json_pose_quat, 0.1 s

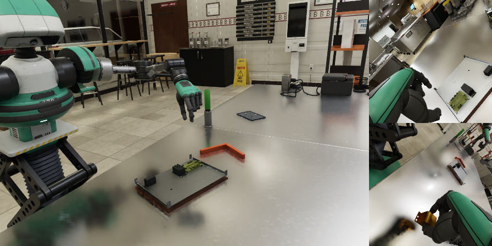R 421 -412 53, 13 0 -99, 2 100 0, 10, tips 16 30 124, 15 64 125, 7 45 63, -11 43 56, -22 42 51. L 559 251 194, 14 -10 -98, -81 57 -18, 31, tips 15 -15 124, 15 -78 125, 6 -44 74, -10 -41 66, -22 -39 59. Base. Camera 1040 -516 484, -52 79 -32, 85 53 -6
{"right": {"position": [0.421, -0.412, 0.053], "rotation": [0.065, 0.010, 0.998, 0.000], "gripper": 0.010, "thumb": [0.016, 0.030, 0.124], "index": [0.015, 0.064, 0.125], "middle": [0.007, 0.045, 0.063], "ring": [-0.011, 0.043, 0.056], "little": [-0.022, 0.042, 0.051]}, "left": {"position": [0.559, 0.251, 0.194], "rotation": [0.041, -0.460, 0.884, -0.078], "gripper": 0.031, "thumb": [0.015, -0.015, 0.124], "index": [0.015, -0.078, 0.125], "middle": [0.006, -0.044, 0.074], "ring": [-0.010, -0.041, 0.066], "little": [-0.022, -0.039, 0.059]}, "base": [0.000, 0.000, 0.000]}

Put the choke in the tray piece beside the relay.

{"right": {"position": [0.450, -0.414, 0.088], "rotation": [0.065, 0.021, 0.998, -0.001], "gripper": 0.000, "thumb": [0.017, 0.051, 0.117], "index": [0.018, 0.044, 0.118], "ring": [-0.011, 0.043, 0.055], "little": [-0.021, 0.042, 0.051]}, "left": {"ring": [-0.010, -0.040, 0.065]}}
